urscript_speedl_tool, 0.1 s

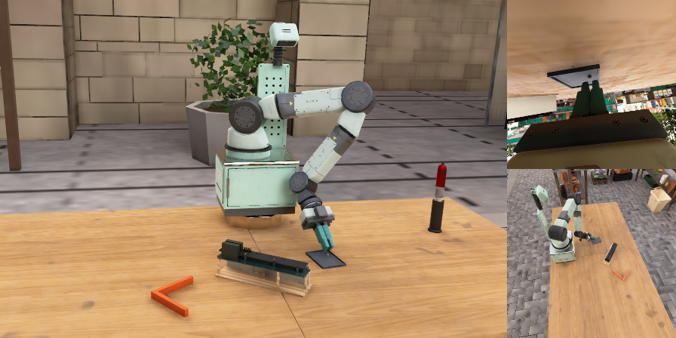R 245 660 1573, 31 64 -70, 92 0 40, 6. Camera 693, 1 26 97, 100 -3 0

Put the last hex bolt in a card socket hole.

speedl(in_tool([0.008, 0.000, 0.007, 0.00, 0.00, 0.00]), a=5)
rq_move(233)
